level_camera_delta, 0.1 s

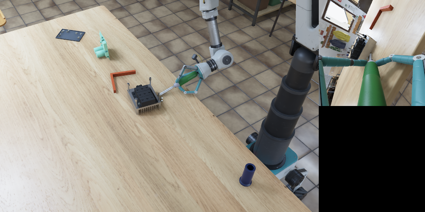R 80 1113 1204, -87 32 -38, 30 95 11, 21, tips 0 -18 165, 14 8 166, -15 8 166. Base. Camera 1141, 1 72 69, 100 -1 0

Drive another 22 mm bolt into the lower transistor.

R497501498500500500485t500518489i485492490m521483483 B500500500
